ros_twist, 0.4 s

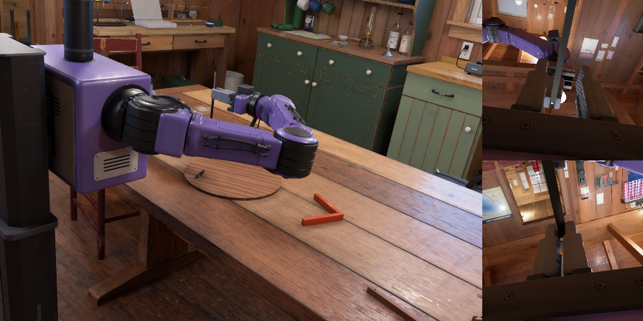R 481 -4 270, -17 99 -1, -99 -17 0, 9. L 469 70 171, 17 -99 0, 99 17 0, 36. Base. Camera -475 -987 639, 69 62 -38, 70 -71 12

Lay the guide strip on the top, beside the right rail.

right_twist: {linear: {x: 0.000, y: 0.000, z: 0.000}, angular: {x: 0.00, y: 0.00, z: 0.00}}
right_gripper: {position: 0.000}
left_twist: {linear: {x: 0.006, y: -0.042, z: 0.006}, angular: {x: -0.01, y: 0.00, z: 0.00}}
left_gripper: {position: 0.032}
cmd_vel: {linear: {x: 0.000, y: 0.000}, angular: {z: 0.000}}
